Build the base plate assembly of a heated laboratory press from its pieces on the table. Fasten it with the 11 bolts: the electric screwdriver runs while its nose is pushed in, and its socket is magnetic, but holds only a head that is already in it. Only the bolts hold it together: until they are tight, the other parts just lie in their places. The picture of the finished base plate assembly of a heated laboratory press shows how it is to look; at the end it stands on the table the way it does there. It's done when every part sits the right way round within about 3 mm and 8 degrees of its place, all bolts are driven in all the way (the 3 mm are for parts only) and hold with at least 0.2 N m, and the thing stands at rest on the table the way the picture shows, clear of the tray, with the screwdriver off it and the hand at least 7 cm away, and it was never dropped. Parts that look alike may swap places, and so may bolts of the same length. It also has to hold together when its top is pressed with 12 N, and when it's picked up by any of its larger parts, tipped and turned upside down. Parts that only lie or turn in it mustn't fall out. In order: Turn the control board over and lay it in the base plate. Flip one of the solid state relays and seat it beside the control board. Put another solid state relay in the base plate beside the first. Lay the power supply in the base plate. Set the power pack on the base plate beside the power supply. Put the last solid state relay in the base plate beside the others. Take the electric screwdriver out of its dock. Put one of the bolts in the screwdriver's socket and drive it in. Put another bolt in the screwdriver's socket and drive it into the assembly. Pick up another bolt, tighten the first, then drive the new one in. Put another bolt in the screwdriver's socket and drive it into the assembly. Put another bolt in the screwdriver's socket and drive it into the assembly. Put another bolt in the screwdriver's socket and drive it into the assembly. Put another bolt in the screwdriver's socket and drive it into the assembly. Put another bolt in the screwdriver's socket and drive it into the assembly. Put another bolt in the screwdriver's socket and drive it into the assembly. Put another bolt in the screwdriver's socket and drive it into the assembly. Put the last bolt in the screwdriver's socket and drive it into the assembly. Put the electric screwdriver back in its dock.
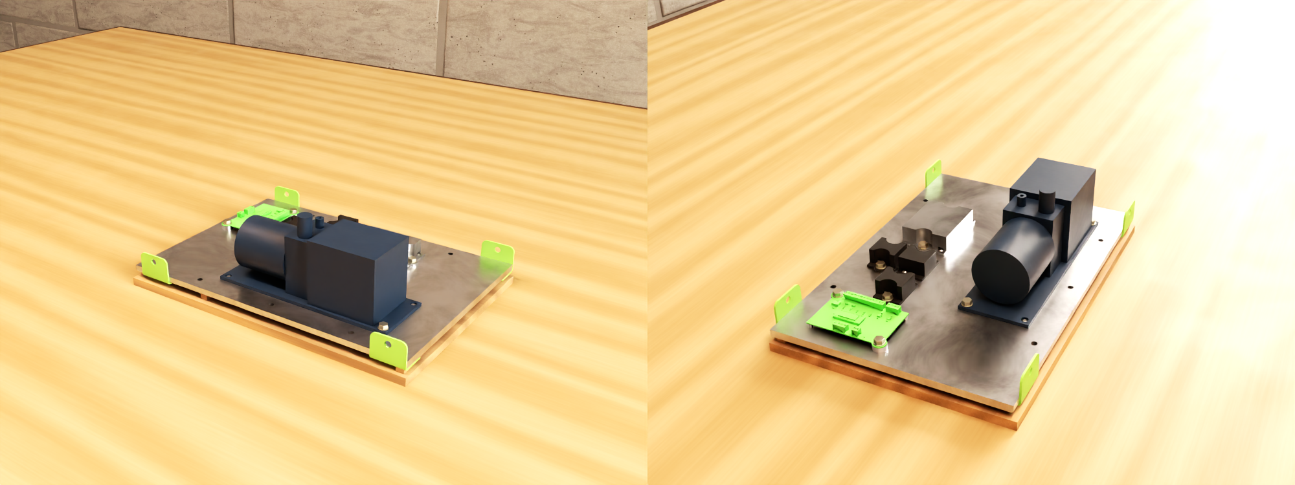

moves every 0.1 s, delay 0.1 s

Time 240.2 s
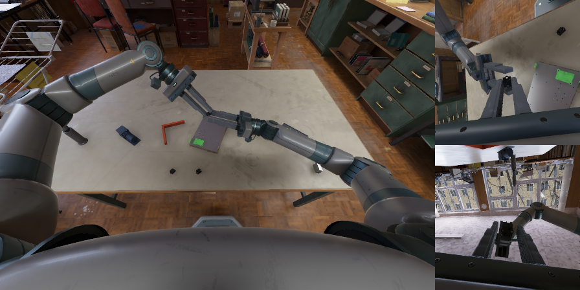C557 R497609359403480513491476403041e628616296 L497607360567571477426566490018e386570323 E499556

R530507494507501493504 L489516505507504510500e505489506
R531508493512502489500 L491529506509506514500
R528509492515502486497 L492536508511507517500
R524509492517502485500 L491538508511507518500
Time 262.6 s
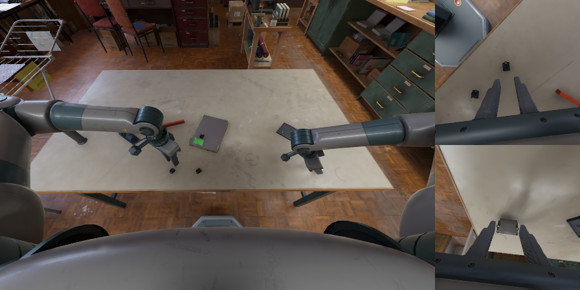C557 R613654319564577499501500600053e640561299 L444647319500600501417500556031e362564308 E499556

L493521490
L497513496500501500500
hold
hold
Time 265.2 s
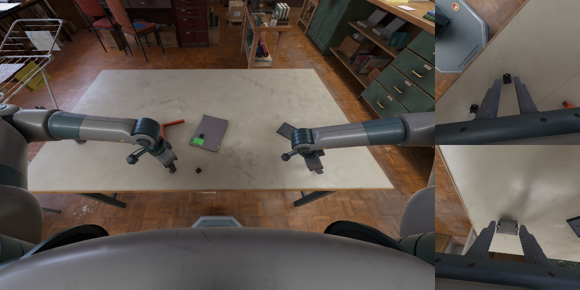C557 R613654320564577499501500600053e640560298 L441654315500600501419500558031e359567304 E499556

L499513499
L500512499
L500508499
L500504499500500500500
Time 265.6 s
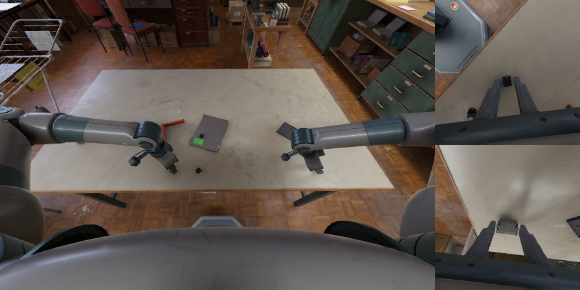C557 R613654320564577499501500600053e640560298 L441658315500600500419500558031e359570304 E499556

hold
hold
L500500499500500500497
L500500499500500500496
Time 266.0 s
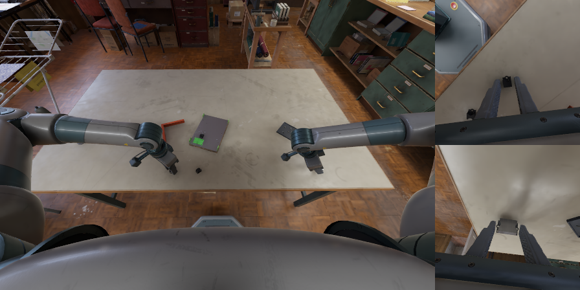C557 R613654320564577499501500600053e640560298 L441658315500600500419500558031e360570304 E499556

L500500499500500500497
hold
L500500499500500500497
hold
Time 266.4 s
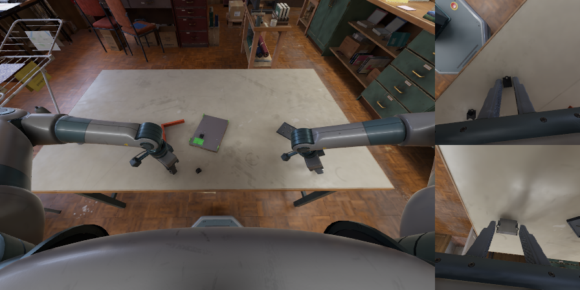C557 R613654320564577499501500600053e640560298 L441659315500600500419500558022e360570304 E499556

L500499499500500500497
hold
L500499499500500500497
hold
hold
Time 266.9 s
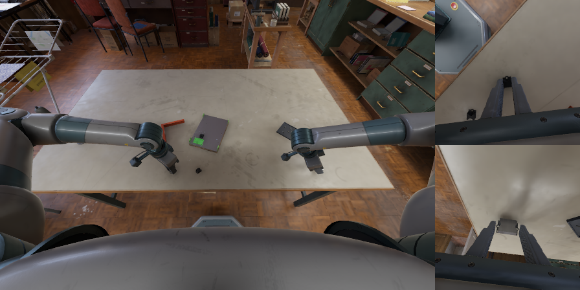C557 R613654320564577499501500600053e640560298 L442659315500600500419500558018e360570304 E499556

hold
hold
L499500499
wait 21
R499501499
R500503499
R500505499
R500505500500501500500
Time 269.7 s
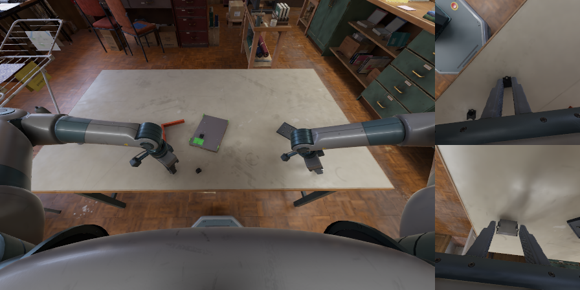C557 R613655320564577499501500600053e640561299 L441659315500600500419500558018e360570304 E499556

R500504500
R500504500
R499504499
R498505499
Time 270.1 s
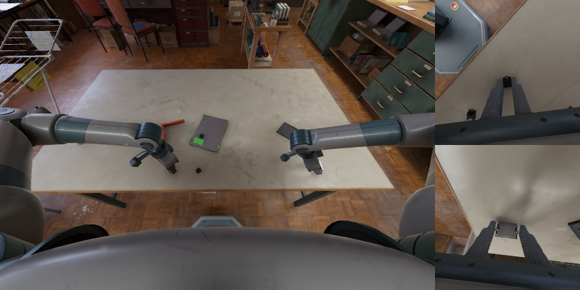C557 R613656320564577498502500600053e639561299 L441659315500600500419500558018e360570304 E499556

R498505499
R499504499
R499502499
R500499499
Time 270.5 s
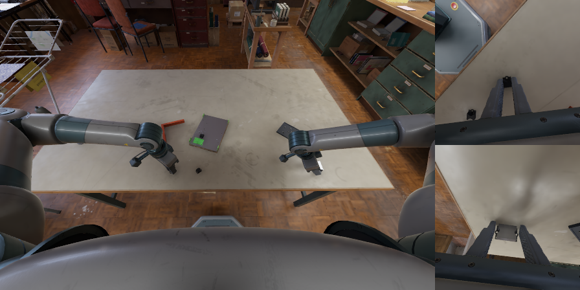C557 R613658320564577498502500600053e639563300 L441659315500600500419500558018e360570304 E499556

hold
hold
hold
hold
hold
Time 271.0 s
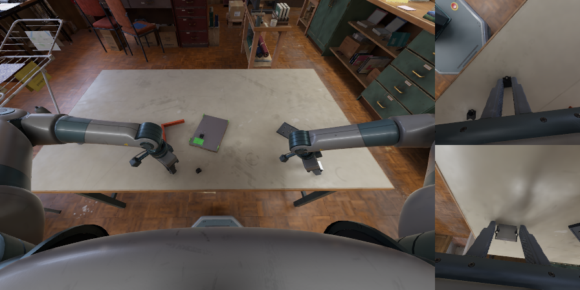C557 R613657320564577498502500600053e639562299 L441659315500600500419500558018e360570304 E499556

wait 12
R499498500500500500497
R499498500500500500508
R499498500500500500508
hold
